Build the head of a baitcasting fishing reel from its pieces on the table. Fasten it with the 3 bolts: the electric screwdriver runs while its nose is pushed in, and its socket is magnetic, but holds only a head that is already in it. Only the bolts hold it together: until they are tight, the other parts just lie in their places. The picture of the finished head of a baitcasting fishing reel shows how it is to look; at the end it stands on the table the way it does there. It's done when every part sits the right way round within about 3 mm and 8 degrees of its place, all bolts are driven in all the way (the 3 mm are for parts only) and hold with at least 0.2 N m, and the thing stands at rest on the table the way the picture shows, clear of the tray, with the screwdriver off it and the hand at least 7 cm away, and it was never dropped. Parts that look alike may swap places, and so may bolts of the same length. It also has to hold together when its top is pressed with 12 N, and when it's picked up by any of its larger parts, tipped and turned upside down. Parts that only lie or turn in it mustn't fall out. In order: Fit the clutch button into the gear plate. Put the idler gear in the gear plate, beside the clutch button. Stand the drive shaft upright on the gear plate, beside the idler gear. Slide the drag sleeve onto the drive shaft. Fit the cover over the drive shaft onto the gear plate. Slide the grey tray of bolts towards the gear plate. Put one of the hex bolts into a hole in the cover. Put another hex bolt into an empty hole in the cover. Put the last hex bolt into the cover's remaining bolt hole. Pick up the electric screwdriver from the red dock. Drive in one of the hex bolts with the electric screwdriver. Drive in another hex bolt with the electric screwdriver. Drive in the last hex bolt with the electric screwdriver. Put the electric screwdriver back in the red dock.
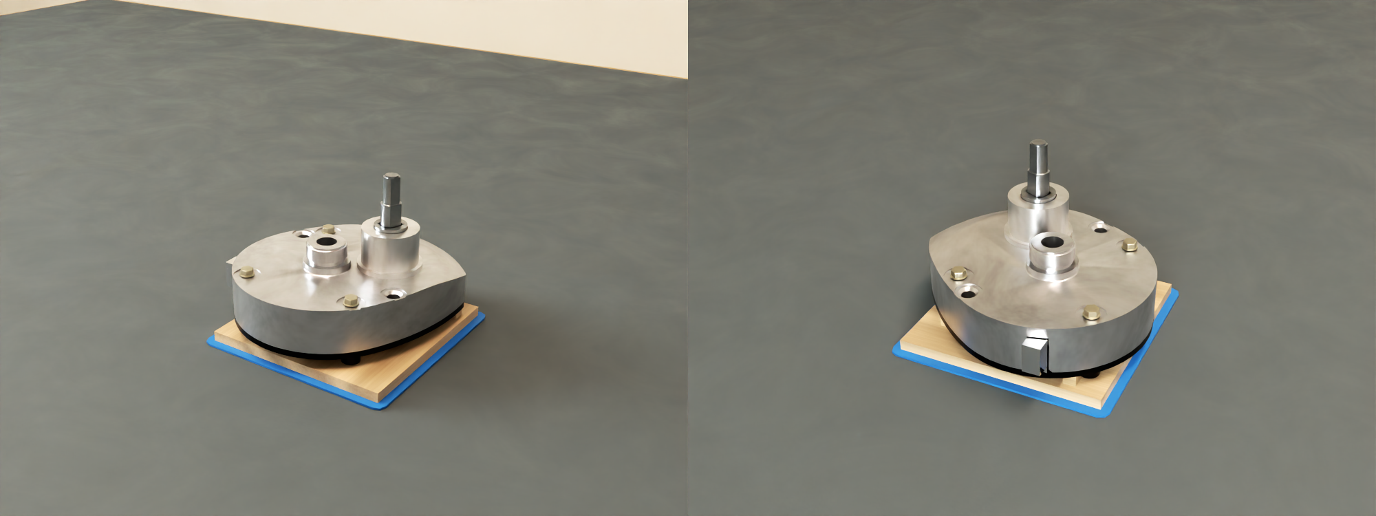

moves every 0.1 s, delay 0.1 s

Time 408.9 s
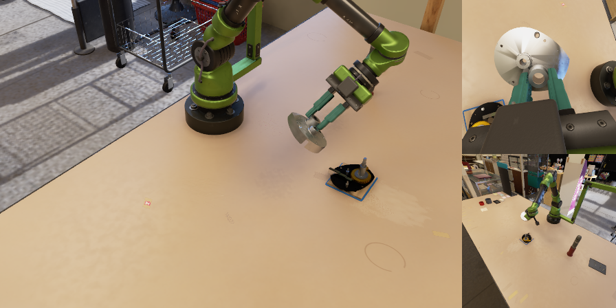C542 R549666462432569477437461568027e523591501

R524506499487529484500
R524507499488530484500
R523508498490530485500
R523507498491531486500
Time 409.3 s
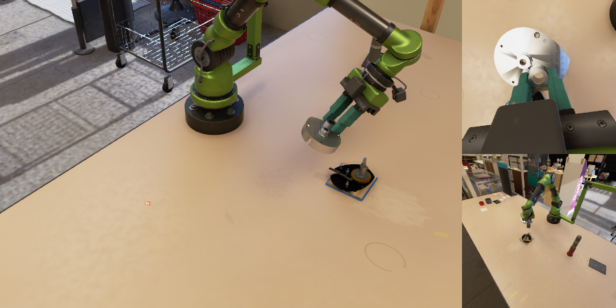C542 R559669462444582490468490594027e525594498

R524508498492532487500e502507488
R525508497494532487500
R524509497496532488500
R525513497497531489500
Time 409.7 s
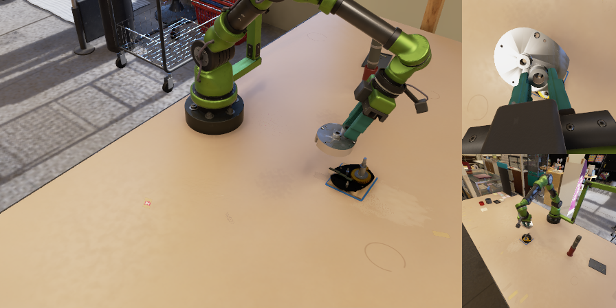C542 R570673461461592503516503599027e527597493

R527520496498528491500
R524525496499521494500
R513529498500511497500
R504528499
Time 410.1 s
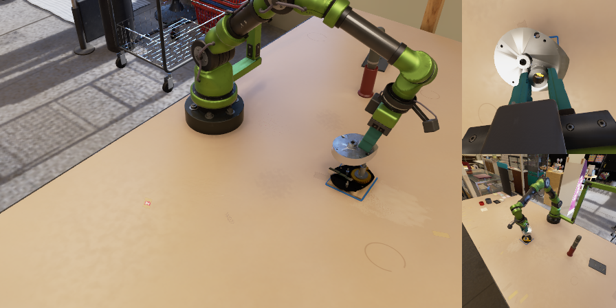C542 R581681459477596514555501584027e530602489

R501524500
R501516500
R500507500
hold
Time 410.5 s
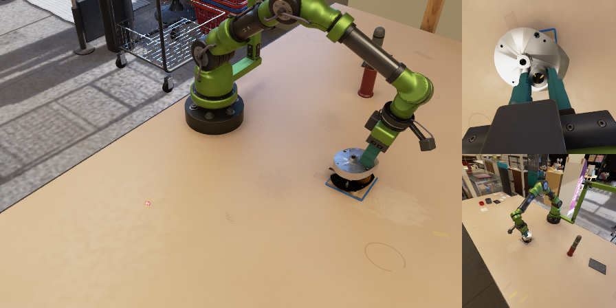C542 R583692459479597514557500582027e533605486

hold
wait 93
R500500500
R500502500501500501500
R500503500
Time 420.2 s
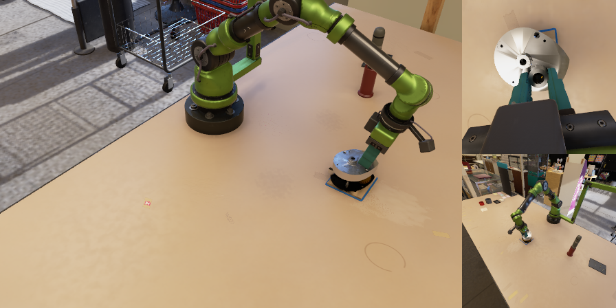C542 R583692459479597514557500582027e533606486

hold
hold
hold
R499500499
hold
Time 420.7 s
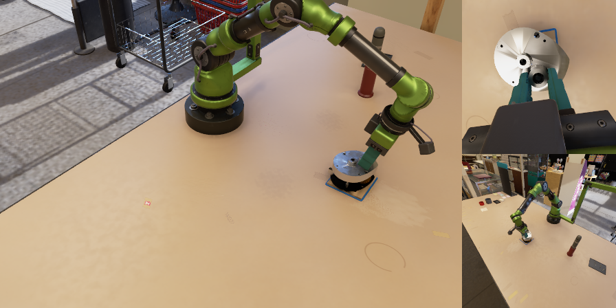C542 R583693459478596515557500582027e533606486

R500501500
R500502500
R500503500
R500504500
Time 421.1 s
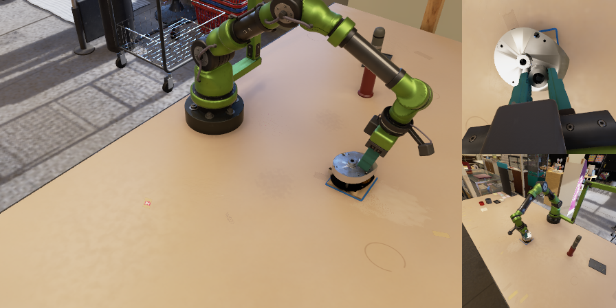C542 R582694459478596515557500582027e533607486

R500504500
R500504500
R500504500e499502496
R500504500
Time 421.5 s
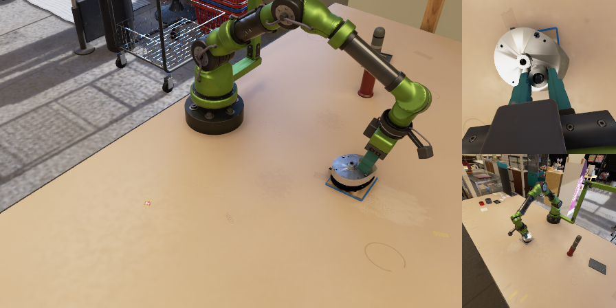C542 R582696459478596515557500582027e534607485

R500503500
hold
R500500500
R500500500
R500501500
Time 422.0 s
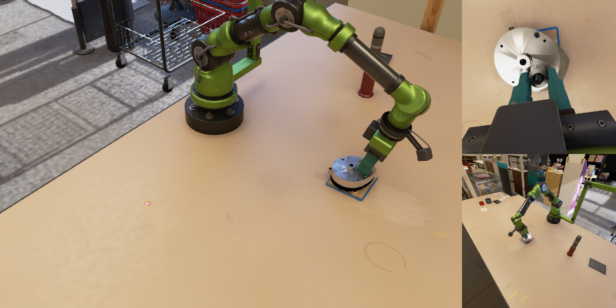C542 R582698459478596515557500582027e534608484

R500502500
R500502500
R500502500
hold
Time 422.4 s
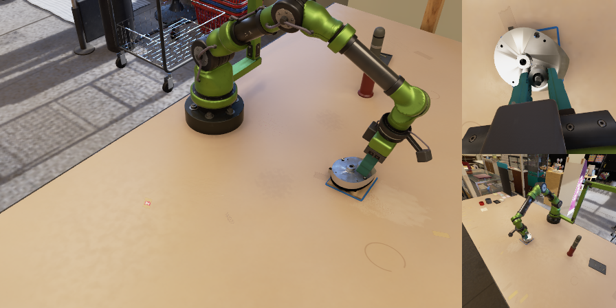C542 R582699459478596515557500582027e534609484

hold
R500500500
R500501500
R500502500
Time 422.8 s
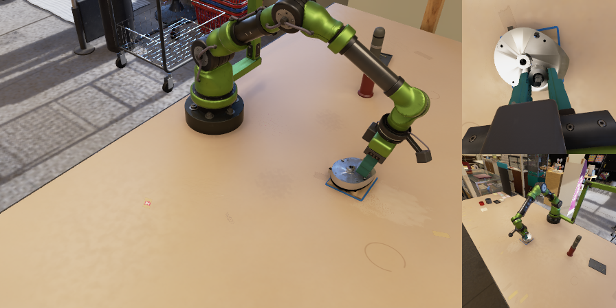C542 R582699459478596515557500582027e534609484

R500502500
R500502500
hold
hold
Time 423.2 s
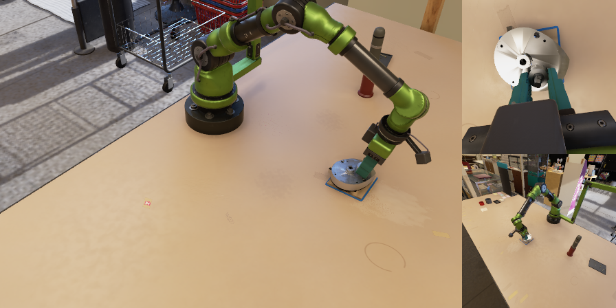C542 R582700459478596515557500582027e534609484

hold
hold
hold
hold
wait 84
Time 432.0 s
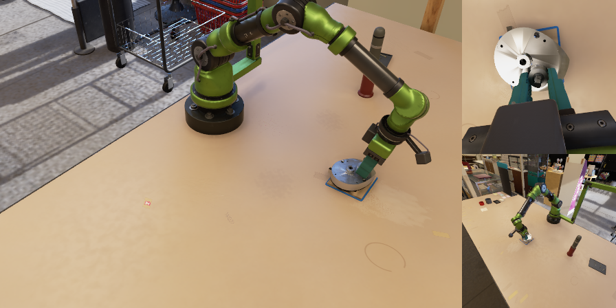C542 R582700459478596515557500582027e534609484

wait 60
R500501500500500500515
R500501500500500500513
hold
hold
R500499500
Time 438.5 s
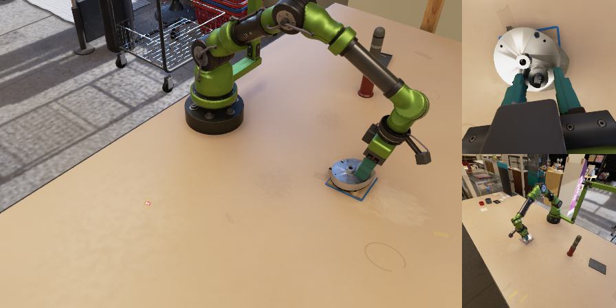C542 R582700459478596515557500582042e534609484

R500490500
R499480501
R495473506500499500500
R490470514500496500538
